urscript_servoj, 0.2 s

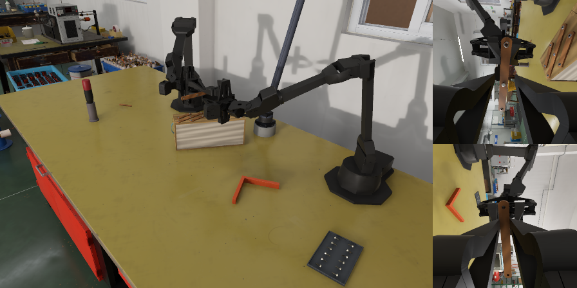R joints 41 4 120 116 55 -43, 315 -50 256, 3 100 -1, -2 1 100, 12. L joints 48 12 106 120 44 -42, 335 -19 257, 9 -100 -4, 1 4 -100, 26. Camera 1002 781 664, -58 -64 -50, -74 67 1
servoj([0.7135, 0.0682, 2.0870, 2.0328, 0.9684, -0.7467]) # right
rq_move(209) # right
servoj([0.8399, 0.2137, 1.8578, 2.0990, 0.7670, -0.7254]) # left
rq_move(154) # left

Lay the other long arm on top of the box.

rq_move(221) # right
servoj([0.8523, 0.2292, 1.8307, 2.0919, 0.7541, -0.7157]) # left
